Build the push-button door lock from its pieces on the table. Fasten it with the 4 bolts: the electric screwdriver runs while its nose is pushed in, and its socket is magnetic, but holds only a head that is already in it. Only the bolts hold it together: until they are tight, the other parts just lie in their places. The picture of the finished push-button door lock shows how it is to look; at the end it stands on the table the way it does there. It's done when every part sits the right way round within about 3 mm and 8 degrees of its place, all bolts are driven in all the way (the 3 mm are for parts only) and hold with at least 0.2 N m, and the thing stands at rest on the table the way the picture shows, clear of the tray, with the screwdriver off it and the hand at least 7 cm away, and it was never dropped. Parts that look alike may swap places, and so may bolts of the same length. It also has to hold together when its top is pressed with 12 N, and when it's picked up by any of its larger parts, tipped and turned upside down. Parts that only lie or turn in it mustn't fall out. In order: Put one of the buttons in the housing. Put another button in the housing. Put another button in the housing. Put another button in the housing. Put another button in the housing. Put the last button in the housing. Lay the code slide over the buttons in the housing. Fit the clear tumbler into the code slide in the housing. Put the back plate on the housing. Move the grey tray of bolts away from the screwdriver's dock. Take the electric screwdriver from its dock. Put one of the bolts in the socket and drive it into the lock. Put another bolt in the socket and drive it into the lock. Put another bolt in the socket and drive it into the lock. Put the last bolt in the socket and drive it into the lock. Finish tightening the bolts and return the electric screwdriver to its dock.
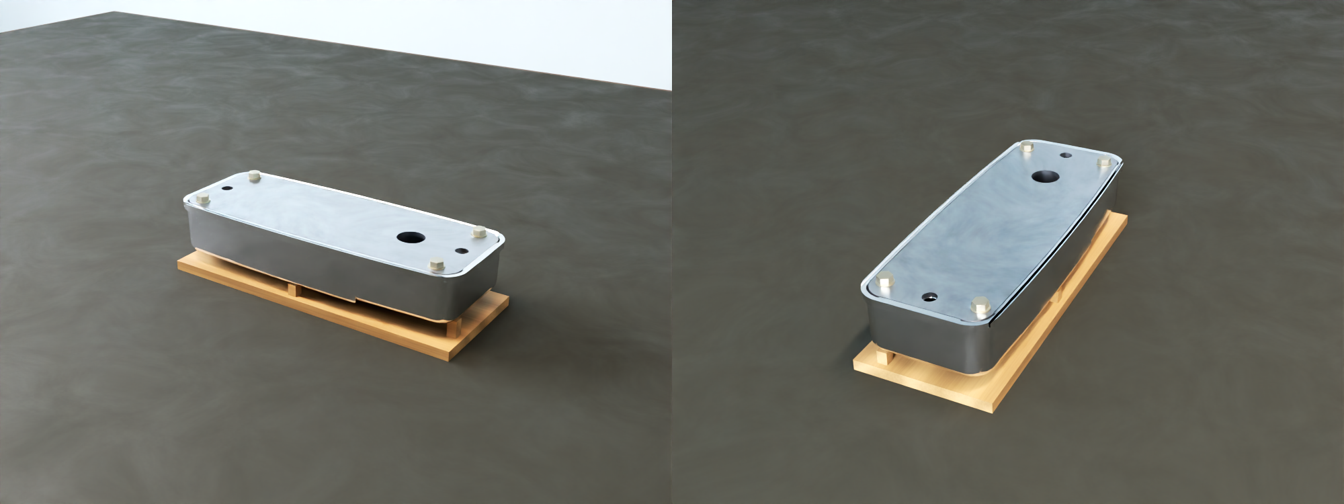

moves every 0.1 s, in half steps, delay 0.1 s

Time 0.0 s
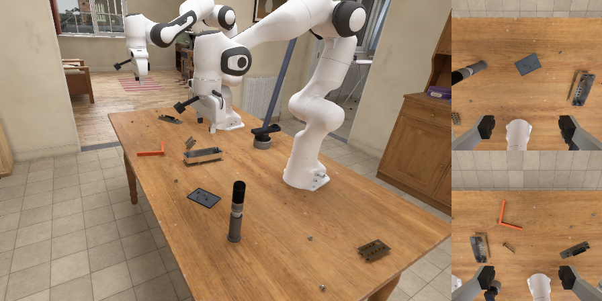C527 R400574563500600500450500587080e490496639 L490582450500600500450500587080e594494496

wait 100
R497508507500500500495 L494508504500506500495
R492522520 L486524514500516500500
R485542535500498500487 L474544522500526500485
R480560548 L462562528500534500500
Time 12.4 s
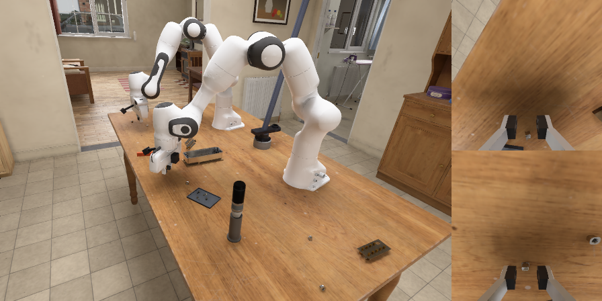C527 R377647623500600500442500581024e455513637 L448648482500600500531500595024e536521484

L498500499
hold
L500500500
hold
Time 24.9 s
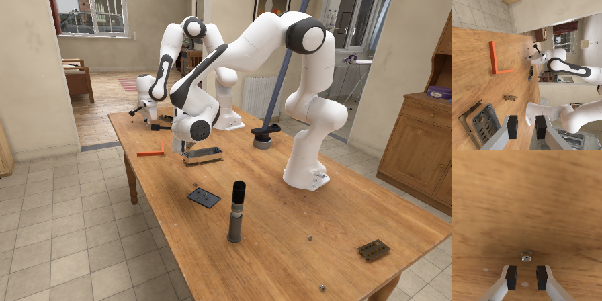C527 R386652628500600500433500574024e456512640 L452605500453528584499405531022e559505475

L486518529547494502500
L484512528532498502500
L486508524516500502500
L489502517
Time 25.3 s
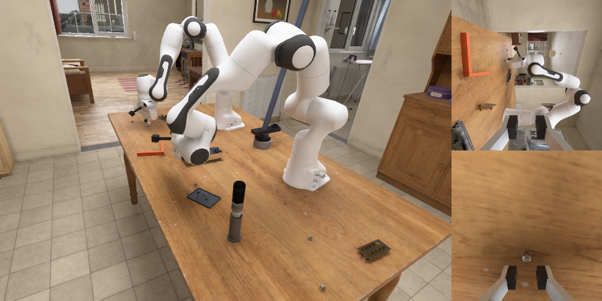C527 R386652628500600500433500574024e456512640 L449608506450501587500400501022e551514465

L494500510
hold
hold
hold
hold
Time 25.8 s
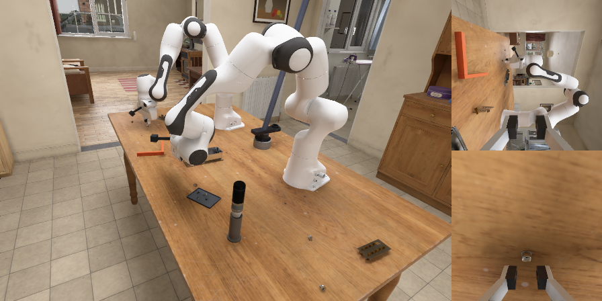C527 R386652628500600500433500574024e456512640 L448609507450500587500400500022e549516465

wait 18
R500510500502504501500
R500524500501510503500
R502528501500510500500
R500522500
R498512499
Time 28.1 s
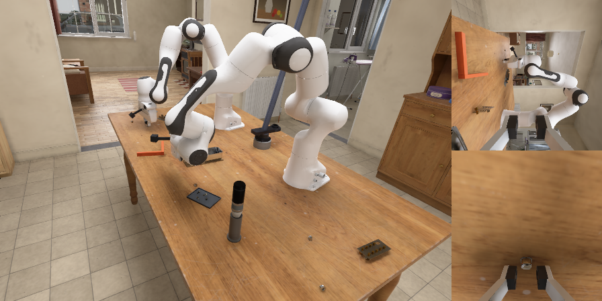C527 R387656629500600500437500577024e453514639 L448609507450500587500400500022e549516465

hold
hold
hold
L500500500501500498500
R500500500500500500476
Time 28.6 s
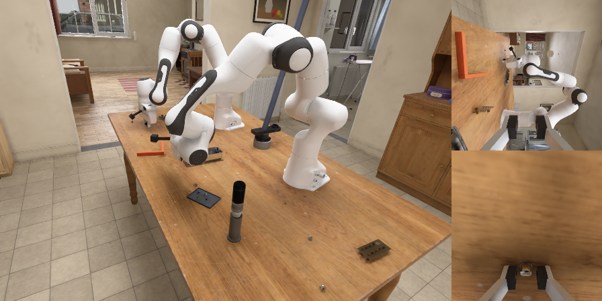C527 R386657628500600500437500578024e452515638 L448609507450500587500400500022e549516465

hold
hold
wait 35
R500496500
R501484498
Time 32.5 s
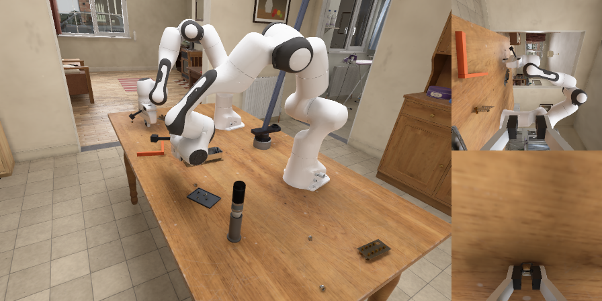C527 R386657628500600500437500578012e452515638 L448609507450500587499400500022e549516465

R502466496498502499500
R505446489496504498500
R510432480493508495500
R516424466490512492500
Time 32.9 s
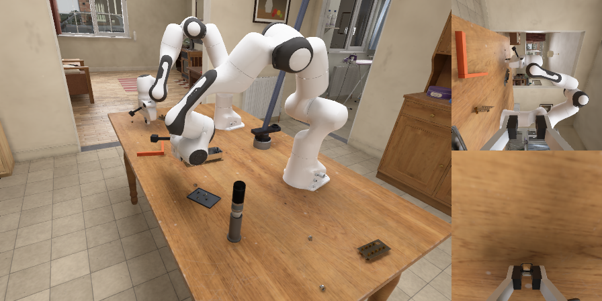C527 R387651627500600499438501579012e457511640 L448609507450500587499400500022e549516465

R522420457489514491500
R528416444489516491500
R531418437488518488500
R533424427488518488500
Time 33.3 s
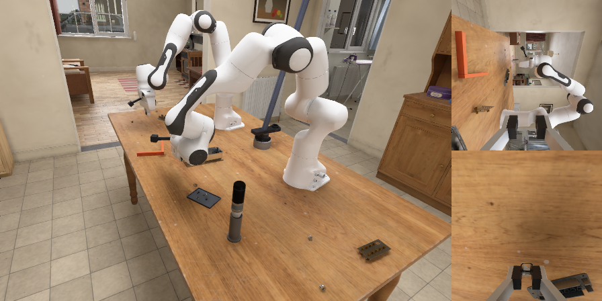C527 R391636620504600492445509583012e470502642 L448609507450500587499400500022e549516465

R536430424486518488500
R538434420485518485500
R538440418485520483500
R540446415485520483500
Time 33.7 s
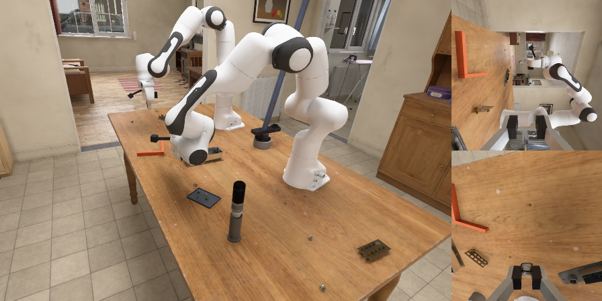C527 R399619603511597480461523589012e482497643 L448609507450500587500400500022e549516465

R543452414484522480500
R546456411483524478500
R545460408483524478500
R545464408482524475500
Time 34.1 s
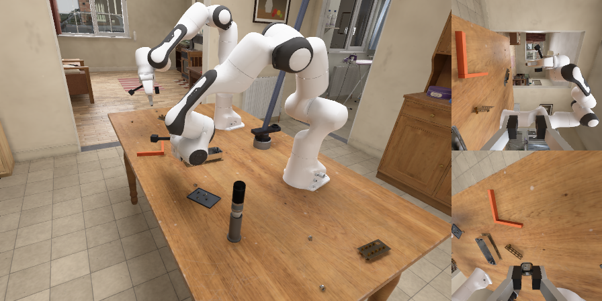C527 R408608585520592467480537591012e489496642 L448609507450500587499400500022e549516465

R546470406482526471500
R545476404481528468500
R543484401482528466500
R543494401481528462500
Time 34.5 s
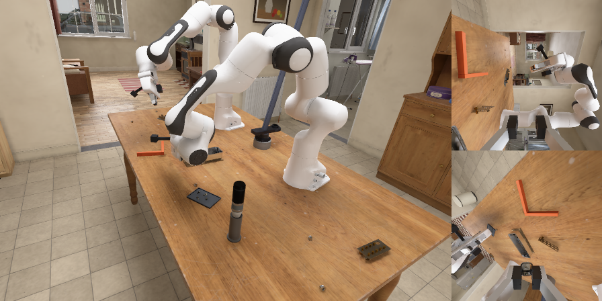C527 R418602565529582451507549587012e490496640 L448609507450500587499400500022e549516465

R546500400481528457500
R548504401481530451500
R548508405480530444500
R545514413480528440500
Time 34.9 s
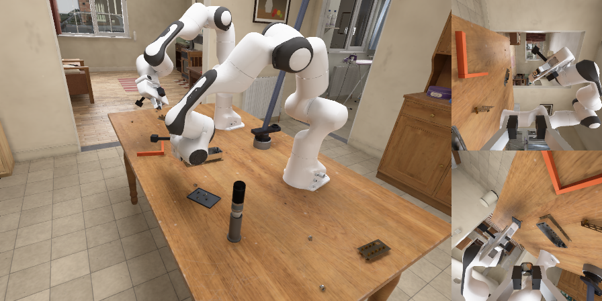C527 R427601544540565435540552575012e484498635 L448609507450500587499400500022e549516465

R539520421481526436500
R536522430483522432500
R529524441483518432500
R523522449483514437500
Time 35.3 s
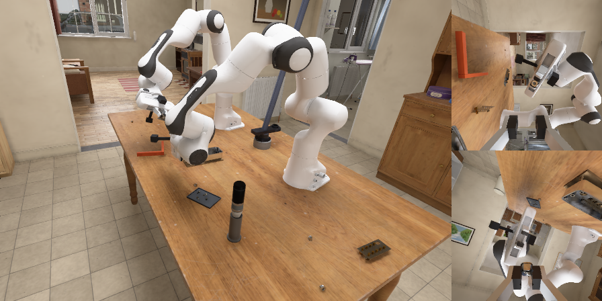C527 R436604527549535420574533559012e473504627 L448609507450500587499400500022e549516465

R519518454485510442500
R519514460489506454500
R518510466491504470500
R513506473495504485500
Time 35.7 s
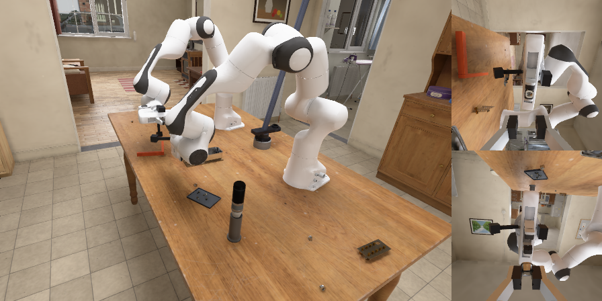C527 R441608517551506414586505552012e462513622 L448609507450500587499400500022e549516465

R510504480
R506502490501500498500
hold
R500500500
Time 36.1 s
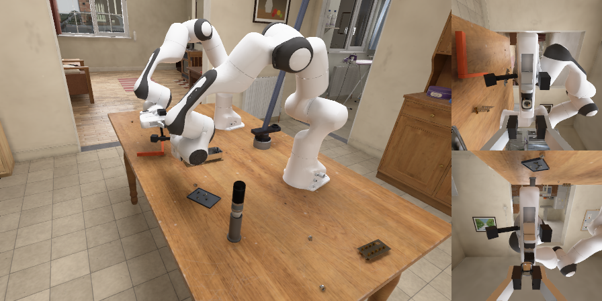C527 R444609512550500414586500550012e460515619 L448609507450500587499400500022e549516465

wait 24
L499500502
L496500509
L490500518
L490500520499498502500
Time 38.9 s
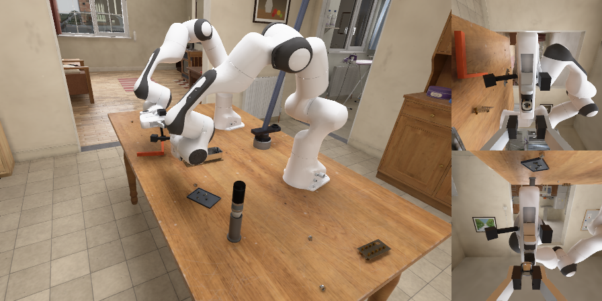C527 R444609512550501414586500550012e460515619 L448609508450500587499400500022e549516465

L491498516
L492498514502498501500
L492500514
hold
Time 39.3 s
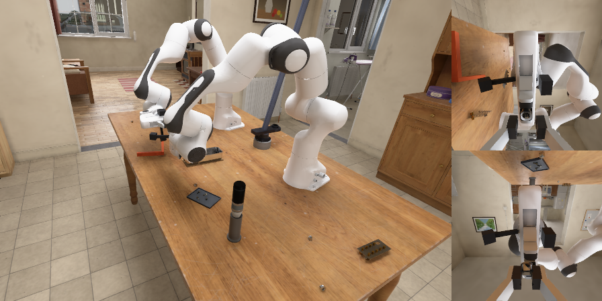C527 R444609512550501414586500550012e460515619 L445609512449499586500400500022e548516466

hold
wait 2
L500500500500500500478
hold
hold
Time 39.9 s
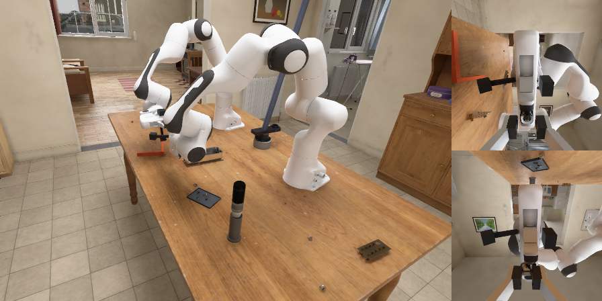C527 R444609512550501414586500550012e460515619 L445609513449499586500400500022e547517466

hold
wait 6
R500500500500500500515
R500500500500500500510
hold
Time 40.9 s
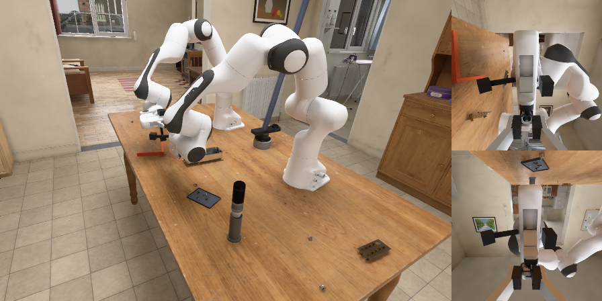C527 R444609512550501414586500550012e460515619 L445609513449499586500400500012e547517466

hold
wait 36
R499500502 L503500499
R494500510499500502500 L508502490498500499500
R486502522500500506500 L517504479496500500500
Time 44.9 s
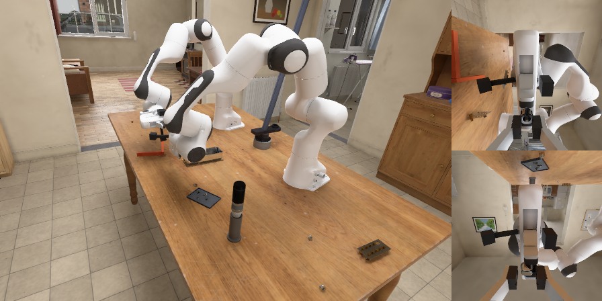C527 R444609512550501414586500550022e460515619 L445609513449499586500400500012e547517466

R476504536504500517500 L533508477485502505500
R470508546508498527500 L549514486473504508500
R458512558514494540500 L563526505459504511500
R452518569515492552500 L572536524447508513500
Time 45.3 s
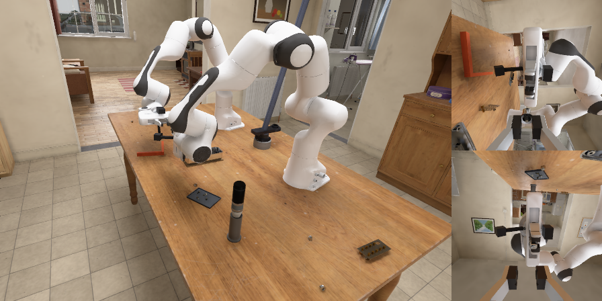C527 R439610519550508414586508551022e462513622 L452611509450507586504401511012e551513468

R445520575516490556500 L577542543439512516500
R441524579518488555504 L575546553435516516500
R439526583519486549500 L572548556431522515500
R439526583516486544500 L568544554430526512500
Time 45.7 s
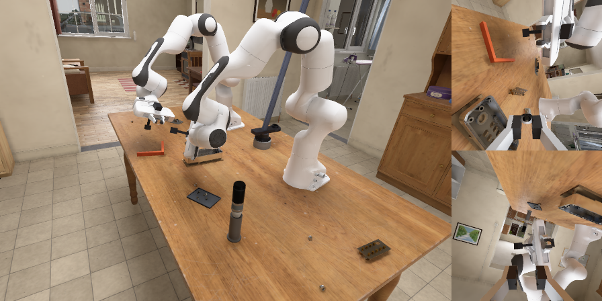C527 R430613533548533419576531557022e467508627 L466618514453533582515412544012e559504480

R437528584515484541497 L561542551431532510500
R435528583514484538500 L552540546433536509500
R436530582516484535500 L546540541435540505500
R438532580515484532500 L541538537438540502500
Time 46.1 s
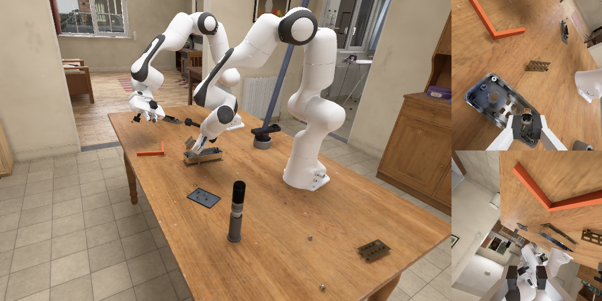C527 R415620553541558430553547570023e468506631 L481628526465570563538450578012e563500492

R444528572514484528500 L532532528444540498500
R449524565512484522500 L524526521451538497500e492504536
R450518557510486522500 L517522516458536498500
R453520556511488520500 L514520512463534495500e502502538
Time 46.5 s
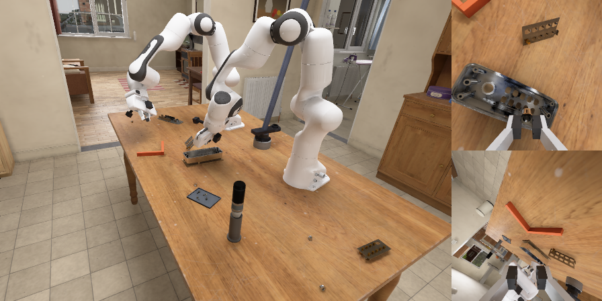C527 R402625569535572441534549580023e465507632 L488635532481591538562481576012e561501499

R456518553510488517500 L512518512466534494500
R453522556512488518500 L511518511466534492500e501504535
R444524568513484521500 L510522508467534491500
R438528576514480523500 L507524505472530490500
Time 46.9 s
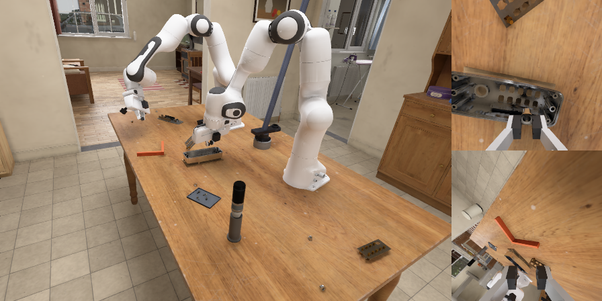C527 R392629581529581450519547586023e462509634 L490639534492598516579496561012e561502506

R433530583516480524500 L506526502479522493500
R434530581517480522500 L501518503489512495500
R434528581517478522500 L502510501
R435526579518478520500
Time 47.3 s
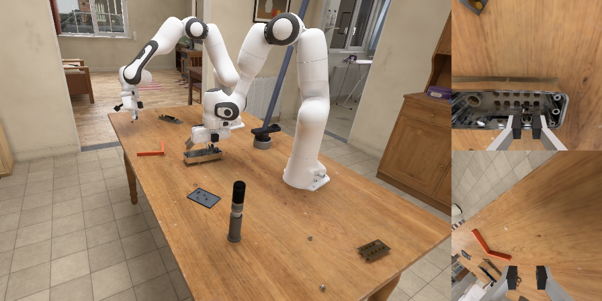C527 R378635598522590463498538592023e456512634 L491644535500600501588500547012e558504511

R436528580519478521500
R436530580519476521500
R437528582520476519500
R437526584521476517500
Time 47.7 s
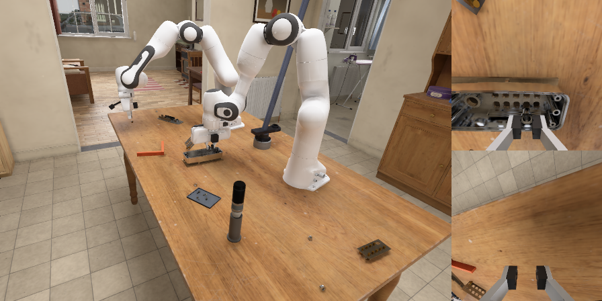C527 R364641615513597479476524594023e450518635 L491644535500600501588500547012e558504511

R441526579521476517500
R448522567519478517500
R456516553516482513500
R467510538511486509500
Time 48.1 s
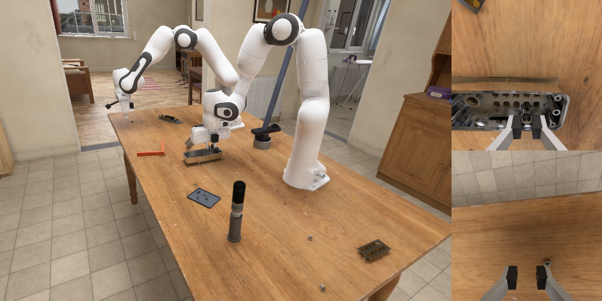C527 R352647631504600494458507590023e444524636 L491644535500600501588500547012e558504511

R484506517507494505500
hold
hold
hold
